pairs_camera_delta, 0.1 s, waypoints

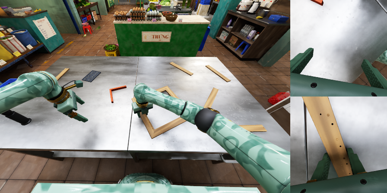R -15 114 615, 0 65 76, 94 -26 22, 39. L -318 72 495, 18 55 81, 49 67 -56, 110. Base. Head 1 50. Camera 559, 0 -65 -76

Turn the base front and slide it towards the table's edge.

R: position x=-8 y=+3 z=-1 rotation rx=+0.1 ry=+9.0 rz=+10.7 grip=-12 | L: position x=+0 y=+0 z=-1
